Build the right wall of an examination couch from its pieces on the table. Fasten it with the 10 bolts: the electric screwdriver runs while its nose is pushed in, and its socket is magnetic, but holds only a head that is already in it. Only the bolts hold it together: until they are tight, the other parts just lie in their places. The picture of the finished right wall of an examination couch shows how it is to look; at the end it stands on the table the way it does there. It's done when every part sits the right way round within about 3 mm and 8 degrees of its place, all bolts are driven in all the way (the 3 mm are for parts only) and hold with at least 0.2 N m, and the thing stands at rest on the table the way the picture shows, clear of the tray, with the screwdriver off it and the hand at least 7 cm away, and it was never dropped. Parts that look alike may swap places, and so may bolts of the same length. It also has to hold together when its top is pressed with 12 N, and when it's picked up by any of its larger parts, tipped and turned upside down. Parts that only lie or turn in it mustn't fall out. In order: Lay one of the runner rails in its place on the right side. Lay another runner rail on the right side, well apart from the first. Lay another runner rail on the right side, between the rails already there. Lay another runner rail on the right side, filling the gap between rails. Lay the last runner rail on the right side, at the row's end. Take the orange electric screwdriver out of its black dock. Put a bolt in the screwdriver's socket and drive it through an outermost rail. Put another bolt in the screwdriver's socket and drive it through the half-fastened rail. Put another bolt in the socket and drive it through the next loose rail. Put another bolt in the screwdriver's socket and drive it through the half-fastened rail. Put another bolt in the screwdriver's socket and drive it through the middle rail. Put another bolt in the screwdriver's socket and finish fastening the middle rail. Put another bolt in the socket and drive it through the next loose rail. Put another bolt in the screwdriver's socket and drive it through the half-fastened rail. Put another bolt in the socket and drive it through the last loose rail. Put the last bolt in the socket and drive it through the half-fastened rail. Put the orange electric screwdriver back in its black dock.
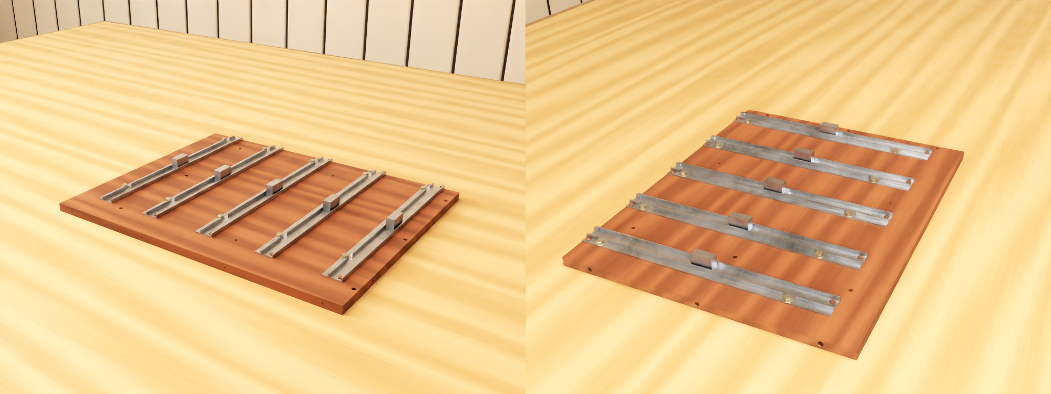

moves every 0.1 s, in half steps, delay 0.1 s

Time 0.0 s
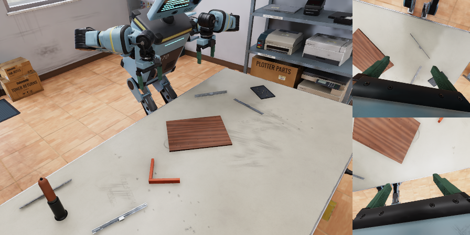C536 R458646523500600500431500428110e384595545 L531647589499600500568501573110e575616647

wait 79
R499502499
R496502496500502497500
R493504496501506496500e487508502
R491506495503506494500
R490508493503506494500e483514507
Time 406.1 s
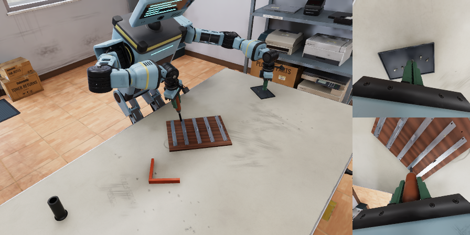C536 R487680523515595528455532417031e406617477 L624708599497600495496495400002e575646660

R491498486515500492500 L458494481491428513500e497500527
R497484497 L456496480494428516500
R500476500503500500500 L456494480494428519500
R501478499 L455496481494430519500
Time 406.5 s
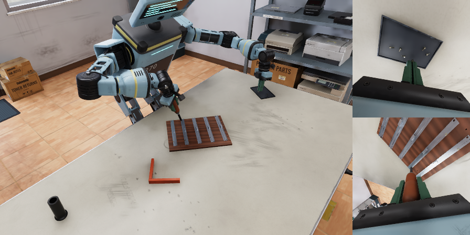C536 R485679521520591537457542420031e401619477 L615706594491599486549492413002e574647666

R510478501501500501500e513484501 L454498480495430520500
R520474505501498501500 L454498480496430523500
R532474510501498501500 L456498480497430524500
R543476518502498504500 L455500481500430527500
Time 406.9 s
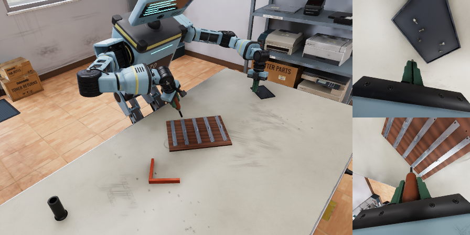C536 R489673521518591538457542420031e405616477 L603706589485596476590503456002e573648670

R551478521 L455496478500432527500
R552482520501500501500 L455496478499432528500
R552484520501500501500e558484507 L455496481500432530500e498502517
R552484520501498501500 L455496481503432532500
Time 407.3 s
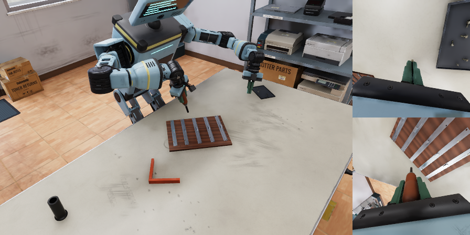C536 R500669526516591539456542420031e419613478 L594705585480592467597523507002e572649673

R551484521501498501500 L455496478502434534500
R552486523501500501500 L455496478502436534500
R552490523501500501500 L455496481505436537500
R554488521501498501500e561492519 L455496481506436538500
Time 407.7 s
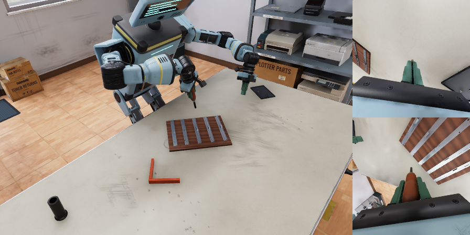C536 R510667530514591540456542420031e432612481 L585704581476588459578542546002e571651676

R555490520503498503500 L456496480505438539500
R552490520 L456496480505438539500
R552492523500500503500 L455500481508438542500
R554488521501500501500 L456494480508440542500
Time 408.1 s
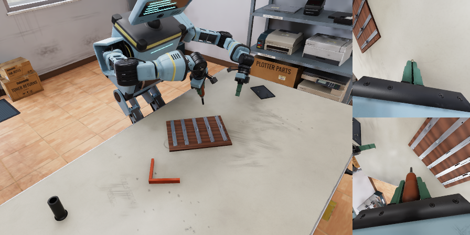C536 R522665535512590541456542421031e445611486 L575703576473583451533556576002e569651677

R554490521501498501500e555496531 L455496481508442545500
R554490521501498501500 L456496480508442545500e503506505
R554488521501500501500e554498535 L456496480510444546500
R552496523502500504500 L454498483511446548500e502514504
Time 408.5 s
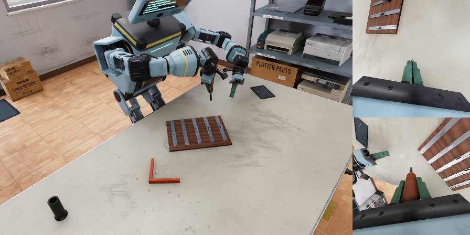C536 R534663540509590543456542420031e457612493 L565703572469577444478552583002e569653678

R554486524e550494543 L459488480511446548500
R548504522502498504500 L455502484513448552500e499516501
R546492517e540498539 L465490482511450550500
R529516518 L466504491513456549500e497518503
